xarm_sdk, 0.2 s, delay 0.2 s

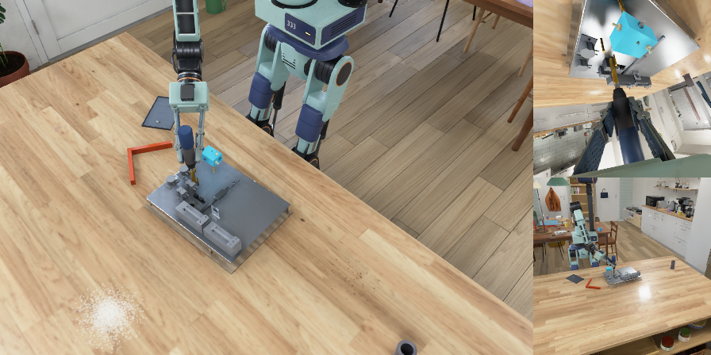R 599 192 923, 58 65 -49, -75 67 0, 29. Base. Camera 1016 913 1765, -45 -48 -75, -72 69 0
arm.set_servo_cartesian([598.9, 191.9, 922.9, -179.7, 60.7, -131.5])
arm.set_gripper_position(180)
base.move(0.0, 0.0, 0.0)

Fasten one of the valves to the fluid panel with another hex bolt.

arm.set_servo_cartesian([599.0, 191.2, 919.4, -179.9, 60.4, -131.6])
arm.set_gripper_position(0)
base.move(0.0, 0.1, 0.0)
